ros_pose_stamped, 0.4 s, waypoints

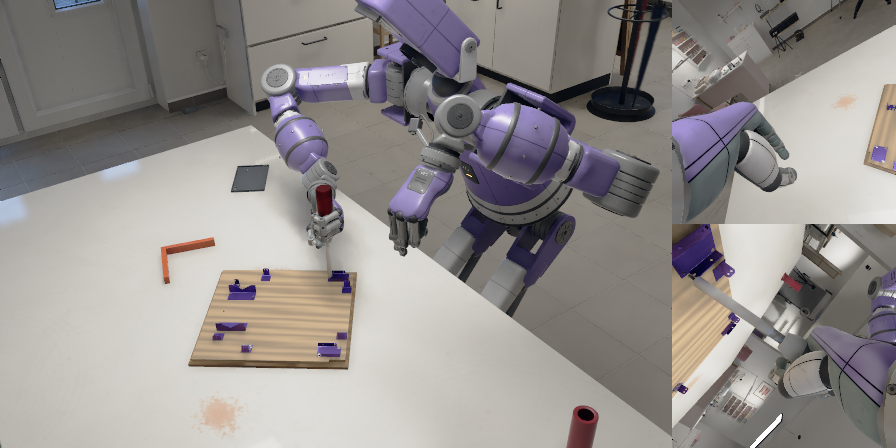R 494 12 166, 92 38 -3, -38 92 -3, 0, tips 35 64 102, 20 40 65, 5 40 65, -10 37 58. L 471 331 319, 0 0 -100, -97 -25 0, 5, tips 15 -32 124, 15 -62 125, 7 -44 74, -10 -41 66. Base. Camera 1052 1084 983, -43 -72 -55, -84 54 -6
right_pose: {position: {x: 0.4937, y: 0.0115, z: 0.1657}, orientation: {x: -0.149, y: 0.701, z: 0.126, w: 0.686}}
right_gripper: {position: 0.0000}
right_thumb: {thumb_x: 0.0349, thumb_y: 0.0644, thumb_z: 0.1021}
right_index: {index_x: 0.0203, index_y: 0.0403, index_z: 0.0648}
right_middle: {middle_x: 0.0050, middle_y: 0.0397, middle_z: 0.0646}
right_ring: {ring_x: -0.0103, ring_y: 0.0375, ring_z: 0.0583}
left_pose: {position: {x: 0.4709, y: 0.3308, z: 0.3188}, orientation: {x: 0.792, y: -0.611, z: 0.000, w: 0.000}}
left_gripper: {position: 0.0054}
left_thumb: {thumb_x: 0.0150, thumb_y: -0.0323, thumb_z: 0.1242}
left_index: {index_x: 0.0154, index_y: -0.0616, index_z: 0.1251}
left_middle: {middle_x: 0.0067, middle_y: -0.0438, middle_z: 0.0740}
left_ring: {ring_x: -0.0098, ring_y: -0.0405, ring_z: 0.0662}
base: {forward: 0.0000, left: 0.0000, turn_left: 0.000}

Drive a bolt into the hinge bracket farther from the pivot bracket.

right_pose: {position: {x: 0.4951, y: 0.0105, z: 0.1619}, orientation: {x: -0.149, y: 0.703, z: 0.127, w: 0.684}}
right_thumb: {thumb_x: 0.0345, thumb_y: 0.0645, thumb_z: 0.1020}
right_index: {index_x: 0.0210, index_y: 0.0464, index_z: 0.0578}
right_middle: {middle_x: 0.0049, middle_y: 0.0477, middle_z: 0.0595}
right_ring: {ring_x: -0.0103, ring_y: 0.0425, ring_z: 0.0543}
left_pose: {position: {x: 0.4708, y: 0.3306, z: 0.3191}, orientation: {x: 0.792, y: -0.611, z: 0.000, w: 0.000}}
left_thumb: {thumb_x: 0.0152, thumb_y: -0.0316, thumb_z: 0.1241}
left_middle: {middle_x: 0.0067, middle_y: -0.0437, middle_z: 0.0740}
left_ring: {ring_x: -0.0098, ring_y: -0.0406, ring_z: 0.0657}
base: {forward: -0.0001, left: 0.0001, turn_left: 0.000}
